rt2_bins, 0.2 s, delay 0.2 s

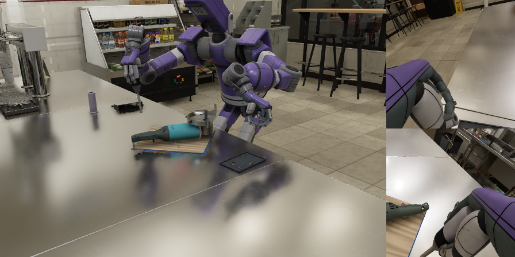R 601 -102 238, -4 14 -99, 96 28 0, 29, tips 14 23 124, 23 67 126, 5 67 125, -10 43 55. L 553 488 124, 27 15 -95, 36 -93 -4, 0, tips 17 -39 106, 19 -52 108, 7 -45 63, -10 -43 56. Base. Camera 1630 1075 572, -72 -60 -34, -63 77 -2

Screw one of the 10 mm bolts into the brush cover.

0 126 127 139 138 136 119 216 129 128 128 128 128 128 128 128 128 128 128 128 125 92 136 106 118 95 255 128 128 128 128 128 128 128 128 128 128 128 128 128 128 128
